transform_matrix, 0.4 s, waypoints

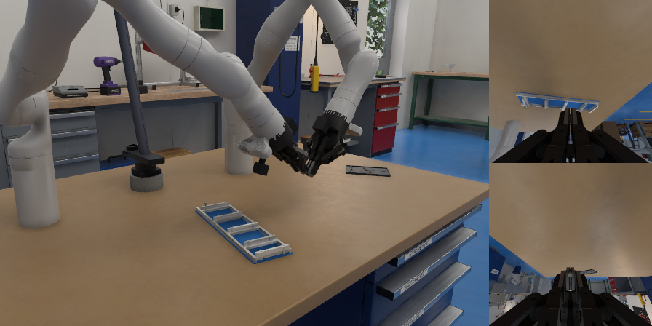R 470 157 144, 0 71 -71, -100 0 1, 14. L 470 216 128, 0 -61 -79, 100 0 0, 2. Camera 1093 -584 408, -71 65 -26, 67 74 1
right matrix: -0.004 -1.000 -0.004 0.470 -0.709 0.000 0.706 0.157 -0.706 0.005 -0.709 0.144; gripper: 0.014
left matrix: -0.001 1.000 -0.001 0.470 0.789 0.000 -0.615 0.216 -0.615 -0.001 -0.789 0.128; gripper: 0.002

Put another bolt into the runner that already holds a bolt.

right matrix: -0.004 -1.000 -0.003 0.470 -0.705 0.001 0.709 0.168 -0.709 0.005 -0.705 0.132
left gripper: 0.000
